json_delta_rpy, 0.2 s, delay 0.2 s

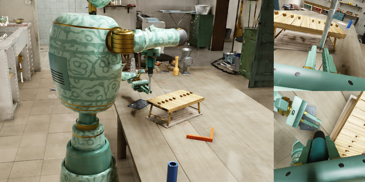R 447 -29 1033, 0 0 -100, 55 -84 0, 31. L 451 -18 865, -17 -97 -17, -99 17 0, 16. Base. Camera -816 -1275 1507, 64 69 -34, 74 -67 2

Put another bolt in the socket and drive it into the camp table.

{"right": {"position": {"x": 0.4, "y": 0.8, "z": 5.4}, "grip": 0.00}, "left": {"grip": 0.14}}
